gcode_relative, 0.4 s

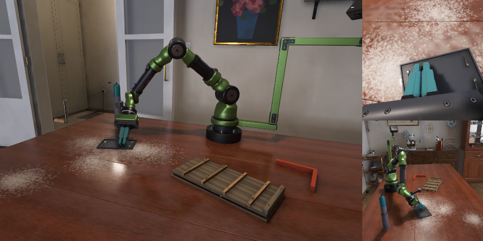R 285 -381 21, 65 16 -75, 24 -97 0, 6. Camera 1030 119 371, -91 -30 -27, -32 95 3

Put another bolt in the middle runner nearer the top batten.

G91 G1 X1.6 Y3.5 Z9.2 A-0.3 B0.4 C0.0 S0.0
